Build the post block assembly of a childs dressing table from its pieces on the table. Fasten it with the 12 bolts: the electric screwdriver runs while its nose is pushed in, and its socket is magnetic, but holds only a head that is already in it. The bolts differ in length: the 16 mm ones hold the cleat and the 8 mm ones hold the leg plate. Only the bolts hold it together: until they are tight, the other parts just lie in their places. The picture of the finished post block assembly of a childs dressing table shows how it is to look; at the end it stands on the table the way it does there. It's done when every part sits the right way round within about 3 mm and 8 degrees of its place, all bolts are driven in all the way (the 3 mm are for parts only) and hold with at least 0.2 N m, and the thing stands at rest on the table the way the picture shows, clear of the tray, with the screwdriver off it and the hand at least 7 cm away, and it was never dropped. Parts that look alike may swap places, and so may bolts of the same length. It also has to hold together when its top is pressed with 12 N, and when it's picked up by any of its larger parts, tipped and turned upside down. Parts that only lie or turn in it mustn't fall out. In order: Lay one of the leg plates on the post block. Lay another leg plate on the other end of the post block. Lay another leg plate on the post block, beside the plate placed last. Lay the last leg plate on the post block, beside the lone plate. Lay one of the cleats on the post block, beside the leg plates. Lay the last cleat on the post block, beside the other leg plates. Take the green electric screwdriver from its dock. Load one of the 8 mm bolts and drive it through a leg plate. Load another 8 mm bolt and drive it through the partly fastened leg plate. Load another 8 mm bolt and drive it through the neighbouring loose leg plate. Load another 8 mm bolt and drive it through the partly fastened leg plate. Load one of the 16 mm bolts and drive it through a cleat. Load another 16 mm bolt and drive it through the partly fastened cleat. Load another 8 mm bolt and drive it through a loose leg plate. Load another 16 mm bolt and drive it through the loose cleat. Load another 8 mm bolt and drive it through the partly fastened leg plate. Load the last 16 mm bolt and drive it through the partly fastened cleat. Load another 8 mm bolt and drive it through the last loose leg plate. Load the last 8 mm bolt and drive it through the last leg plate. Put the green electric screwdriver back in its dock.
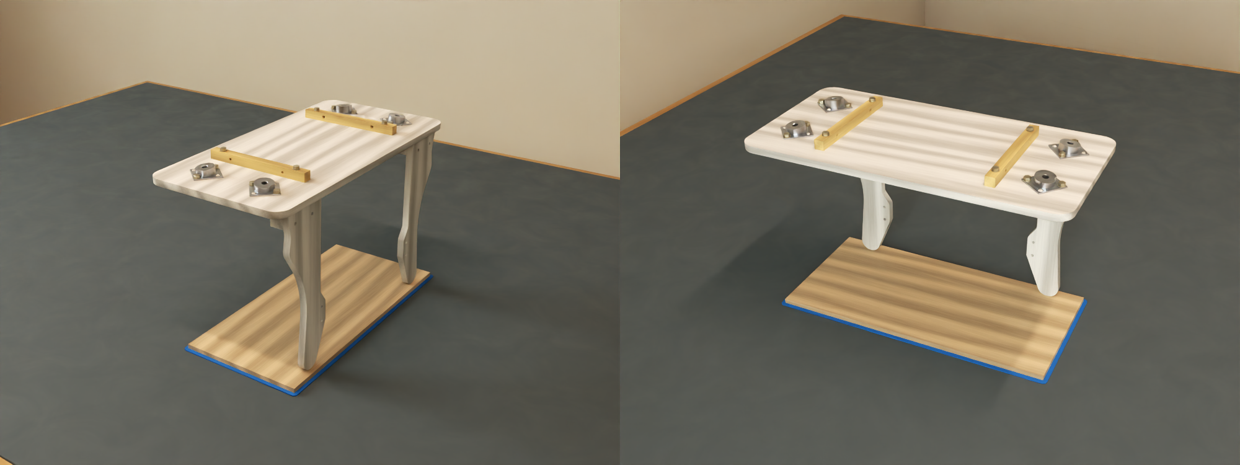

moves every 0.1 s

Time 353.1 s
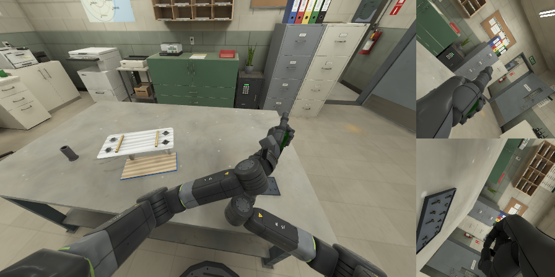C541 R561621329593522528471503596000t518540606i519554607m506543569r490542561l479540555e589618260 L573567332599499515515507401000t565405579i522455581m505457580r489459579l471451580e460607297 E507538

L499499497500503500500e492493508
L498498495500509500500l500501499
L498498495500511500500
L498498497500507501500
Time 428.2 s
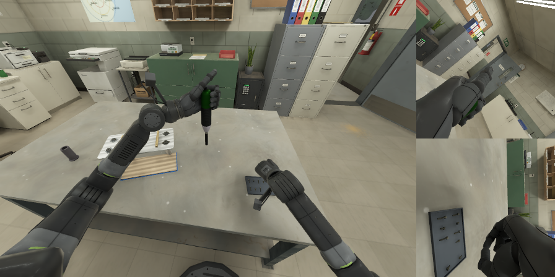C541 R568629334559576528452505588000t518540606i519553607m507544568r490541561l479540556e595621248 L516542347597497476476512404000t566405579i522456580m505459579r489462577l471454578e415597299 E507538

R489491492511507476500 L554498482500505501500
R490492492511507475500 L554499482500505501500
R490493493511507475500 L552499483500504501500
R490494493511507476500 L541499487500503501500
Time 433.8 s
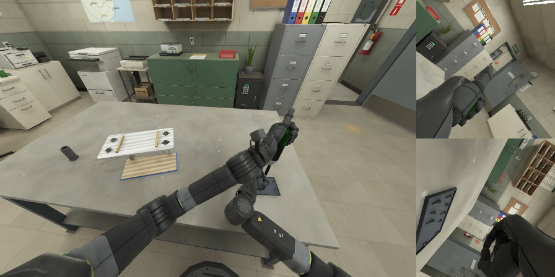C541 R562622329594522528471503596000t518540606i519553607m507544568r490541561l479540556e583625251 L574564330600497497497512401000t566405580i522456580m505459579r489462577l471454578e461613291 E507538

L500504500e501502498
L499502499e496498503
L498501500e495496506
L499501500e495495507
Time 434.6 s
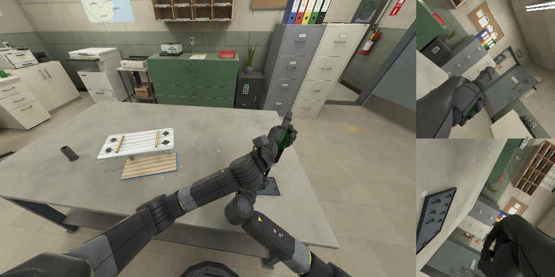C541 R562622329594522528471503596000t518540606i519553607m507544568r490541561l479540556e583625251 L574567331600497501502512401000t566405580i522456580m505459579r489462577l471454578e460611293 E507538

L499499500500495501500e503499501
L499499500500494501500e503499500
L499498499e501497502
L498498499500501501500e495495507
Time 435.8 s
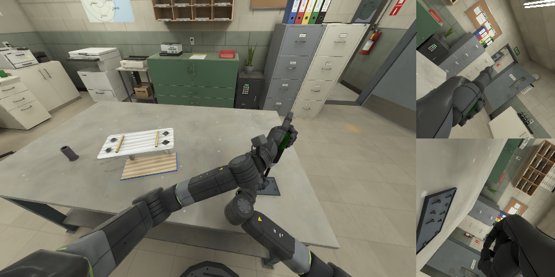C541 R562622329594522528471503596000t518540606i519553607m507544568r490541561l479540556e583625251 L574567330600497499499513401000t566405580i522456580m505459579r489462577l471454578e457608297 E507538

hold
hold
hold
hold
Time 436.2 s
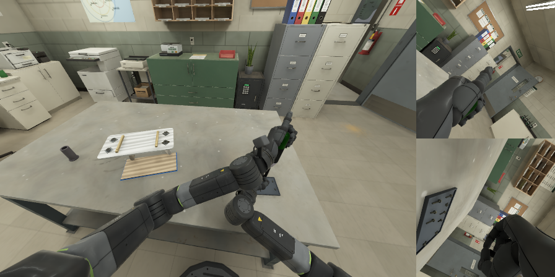C541 R562622329594522528471503596000t518540606i519553607m507544568r490541561l479540556e583625251 L574567331600497501502512401000t566405580i522456580m505459579r489462577l471454578e458609296 E507538

hold
hold
hold
L499498500500498501500
L499499501500495501500
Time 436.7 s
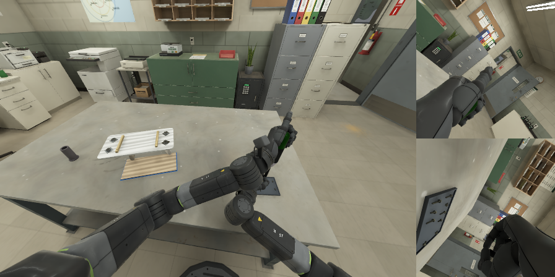C541 R562622329594522528471503596000t518540606i519553607m507544568r490541561l479540556e583625251 L574567331600497502502512401000t566405580i522456580m505459579r489462577l471454578e458609295 E507538

L499499501500494501500e507503495
Le503500499
L499498498500501500500e495495506
L499498496500508500500
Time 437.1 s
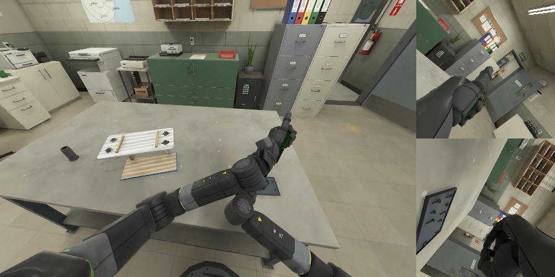C540 R562622329594522528471503596000t518540606i519553607m507544568r490541561l479540556e583625251 L574567331600497505506512401000t566405580i522456580m505459579r489462577l471454578e460610295 E507538

L498498495500511501500
L498499496500509501500
L499499498500503501500
L499498500500496501500e504503497
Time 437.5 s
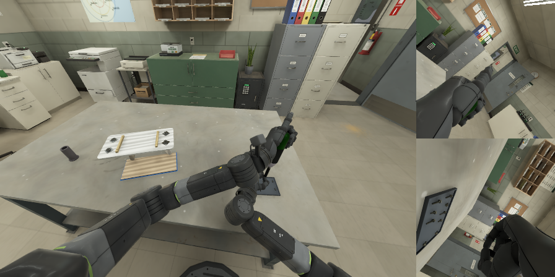C541 R562622329594522528471503596000t518540606i519553607m507544568r490541561l479540556e583625251 L574568330600497496497512401000t566405580i522456580m505459579r489462577l471454578e456607298 E507538

L499497500500494500500e507504495
L499495499
L499495499
hold
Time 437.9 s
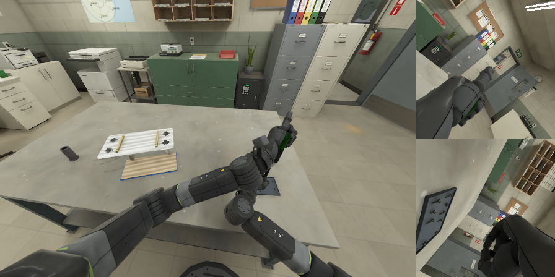C540 R562622329594522528471503596000t518540606i519553607m507544568r490541561l479540556e583625251 L574567330600497501501513401000t566405580i522456580m505459579r489462577l471454578e457608297 E507538

hold
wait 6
Rt500501500i500499500
R499499499t500501500i500499500
Rt500499500i500501500
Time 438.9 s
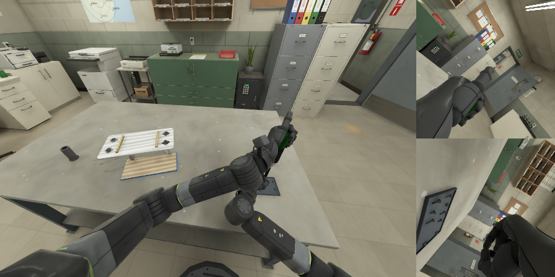C541 R562622329594522528471503596000t518540607i519553608m507544568r490541561l479540556e583625251 L574567330600497501501513401000t566405580i522456580m505459579r489462577l471454578e457608297 E507538

Rt500498500i500502500
Rt500497500i500503500 L499498499
Rt500497500i499504500
Rt500496500i499505500m500500502r500500502l500500502
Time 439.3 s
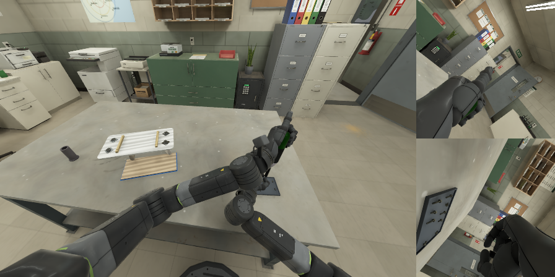C541 R562622329594522528471503596000t518536607i519557607m507544569r490541561l479540556e583625251 L574567330600496501501512401000t566405580i522456580m505459579r489462577l471454578e457608297 E507538

Rr500499503
Rm500500502r500499503
Rm500500502r500500502l500500502
Rm500500502r500500502 L499497499
Rm500500502 L499496499
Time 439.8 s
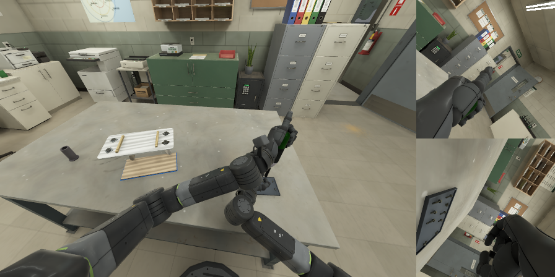C541 R562622329594522528471503596003t518534607i518560608m507544572r490541565l479539559e583625251 L574567330600497501501512401000t566405580i522456580m505459579r489462577l471454578e457608297 E507538

R497499499m499500502 L499491500
R494498498 L499485501
R491497497499498501500 L500475503e503483514
R488497496497496503500m500500501 L501463507
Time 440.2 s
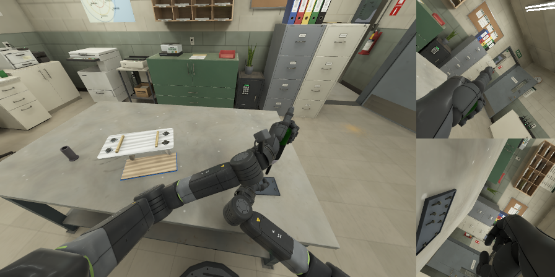C541 R560622329593523528470503595003t518534607i518560608m506543573r490540566l479540559e582626251 L574562331600496501501512401000t566405580i522456580m505459579r489462577l471454578e458605299 E507538

R490499497494491507500 L500454512e506465525
R497501500490486512500 L497450516501499501500e503460526
R505503503486481516500 L489455517501498502500
R510504505483477518500 L477466518500497502500e484473517
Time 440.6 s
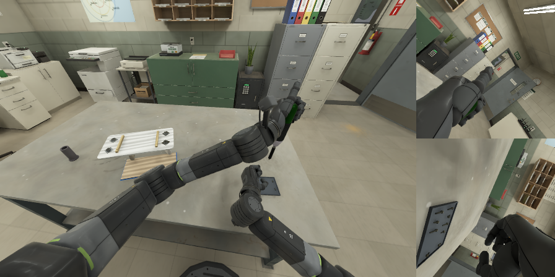C541 R559623330583540539454509588003t518534607i518560608m506543574r490540566l479540559e587624249 L573544337600497502502513401000t566405580i522456580m505459579r489462577l471454578e460592308 E507538

R512505506482475520500 L464478519500496501500e472485512
R512505507482475520500 L452489521500495500500e462495507
R513505507482475520500 L446496521500494500500e455500503
R513505508483475520500 L445499521500494501500
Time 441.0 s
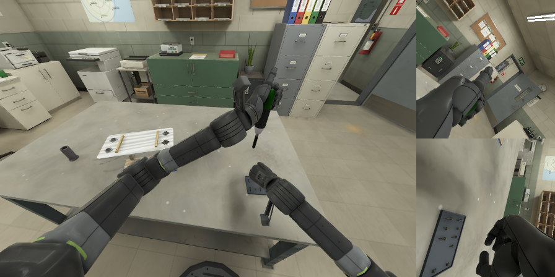C541 R563627334554569549425513564003t518534607i518560608m506543574r490540566l479540559e605614246 L557539346600497509509512401000t566405580i522456580m505459579r489462577l471454578e446589311 E507538

R514505509482476519500 L445499520501494501500e454499497
R513507510481475516500 L445499520501494501500e453498495
R511508511481473512500 L444499521500494500500e453497492
R509511511481471507500 L443499522500494500500
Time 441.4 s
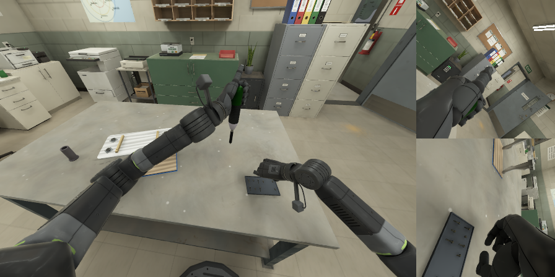C541 R568631338521588542406507532003t518534607i518560608m506543574r490540566l479540559e617601249 L536540355599497517517513402000t566405580i522456580m505459579r489462577l471454578e428589309 E507538

R507512511481470504500 L443499521500494501500e455494488
R505513511481469502500 L443500521500494501500e455492486
R503513511481469501500 L442500521500494501500e456491485
R502514510482470501500 L443500521500494501500e459491483
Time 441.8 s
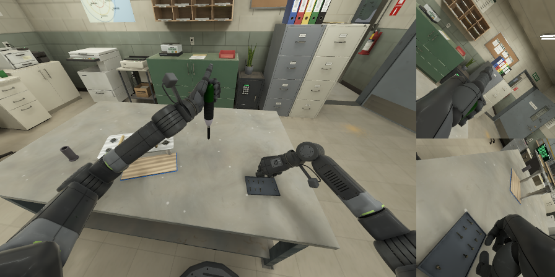C541 R570637344504597523401506490003t518534607i518560608m506543574r490540566l479540559e611596265 L514540364597497525525513404000t566405580i522456580m505459579r489462577l471454578e411587303 E507538

R502515508485474500500 L445499520500494501500e462489482
R502517505489482500500 L445498520500494500500e464488482
R502519502493489500500 L444499520500493500500e466487481
R501516500497495500500 L445500521500493501500
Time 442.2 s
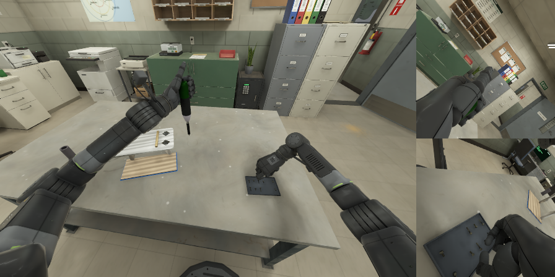C541 R571643346499600507407502464003t518534607i518560608m506543574r490540566l479540559e601593279 L495540371595497532532513406000t566405580i522456580m505459579r489462577l471454578e397583295 E507538

R501508501 L447498520500494501500
L447500520500494501500e475485482
R501501499 L450501519500494501500
L460504515500495501500
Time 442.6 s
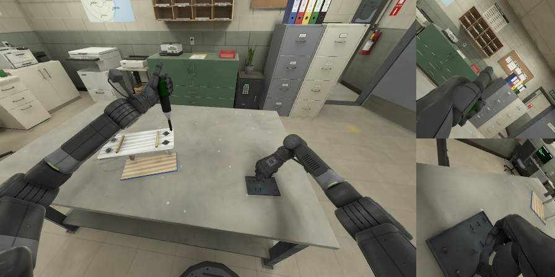C541 R571647347499600506408501461003t518534607i518560608m506543574r490540566l479540559e599593280 L471541381591497541541513410000t565405580i522456580m505459579r489462577l471454578e388578288 E507538

L473508511500497501500
L486511505500498501500
L495512501
L500509499
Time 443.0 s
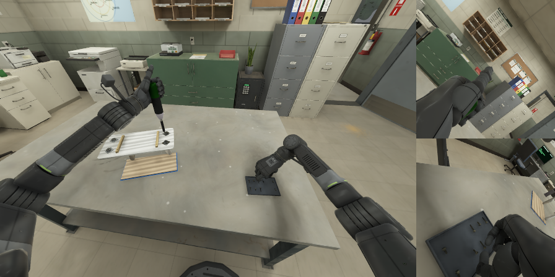C541 R571647347499600506408501461003t518534607i518560608m506543574r490540566l479540559e599593280 L463546385590497544544513411000t565405580i522456580m505459579r489462577l471454578e385579285 E507538

L501505498
L502502498
hold
hold
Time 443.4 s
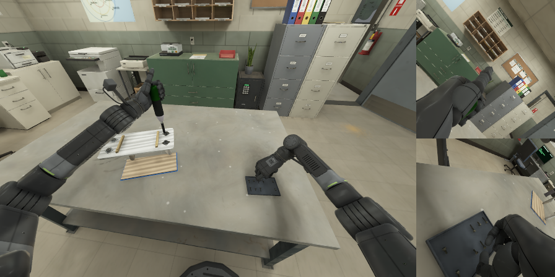C541 R571647347499600506408501461003t518534607i518560608m506543574r490540566l479540559e599593280 L463548385590497544544513411000t565405580i522456580m505459579r489462577l471454578e386581285 E507538

hold
hold
hold
hold
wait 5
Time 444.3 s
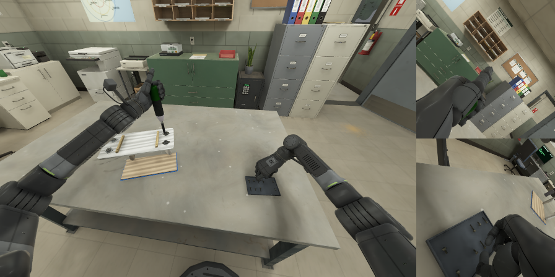C541 R571647347499600506408501461003t518534607i518560608m506543574r490540566l479540559e599593280 L463548385590497544544513411000t565405580i522456580m505459579r489462577l471454578e386581285 E507538

hold
hold
hold
L503498498
L504499498
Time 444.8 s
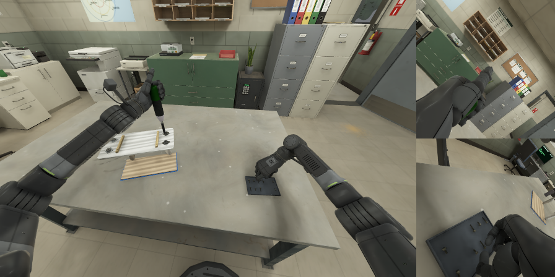C541 R571647347499600506408501461003t518534607i518560608m506543574r490540566l479540559e599593280 L464548385590497544544513411000t565405580i522456580m505459579r489462577l471454578e386581285 E507538

L503500498
L502501498e499499500
L501501498
hold
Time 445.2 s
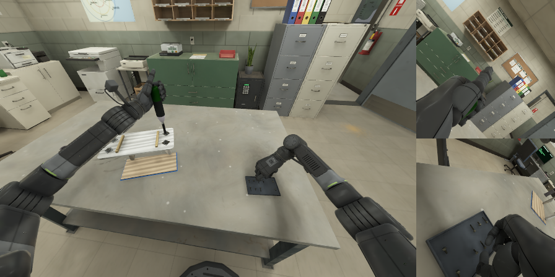C541 R571647347499600506408501461003t518534607i518560608m506543574r490540566l479540559e599593280 L464549385590497544544513411000t565405580i522456580m505459579r489462577l471454578e386581285 E507538

L500499499
L500500500
hold
L501500500
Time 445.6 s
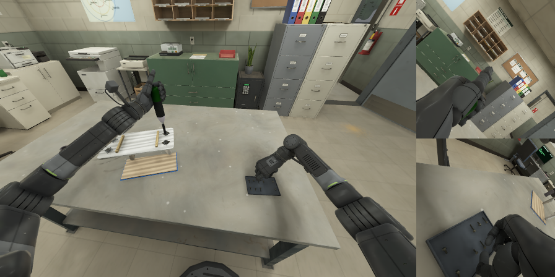C541 R571647347499600506408501461003t518534607i518560608m506543574r490540566l479540559e599593280 L464549385590497544544513411000t565405580i522456580m505459579r489462577l471454578e386582285 E507538

hold
L500499499
L500499499
hold
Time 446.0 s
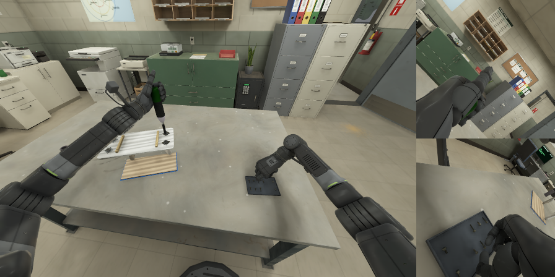C541 R571647347499600506408501461003t518534607i518560608m506543574r490540566l479540559e599593280 L464550385590497544544513411000t565405580i522456580m505459579r489462577l471454578e386582285 E507538

L501499498
hold
L502499497
L501500497
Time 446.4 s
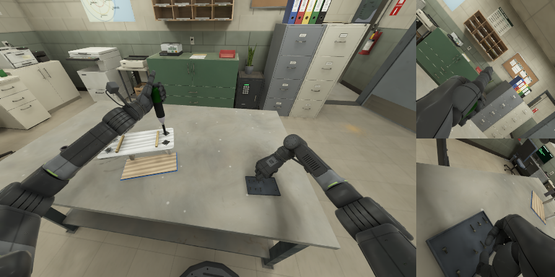C541 R571647347499600506408501461003t518534607i518560608m506543574r490540566l479540559e599593280 L464550385590497544544513411000t565405580i522456580m505459579r489462577l471454578e386582285 E507538

L501502498
L501502498
hold
L501498499
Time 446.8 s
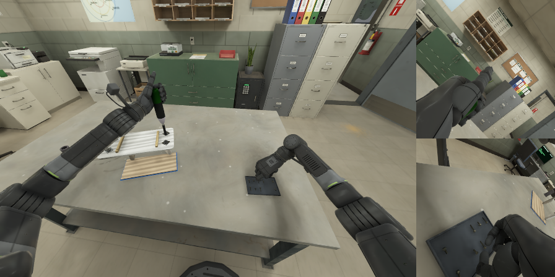C541 R571647347499600506408501461003t518534607i518560608m506543574r490540566l479540559e599593280 L464551385590497544544514411000t565405580i522456580m505459579r489462577l471454578e387583285 E507538

hold
hold
hold
hold
hold
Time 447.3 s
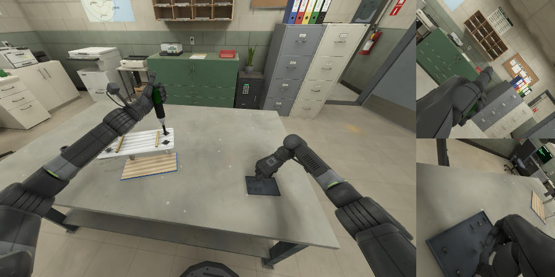C541 R571647347499600506408501461003t518534607i518560608m506543574r490540566l479540559e599593280 L464551385590497544544513411000t565405580i522456580m505459579r489462577l471454578e387583285 E507538

hold
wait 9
L501501498
L501503499
L502504499
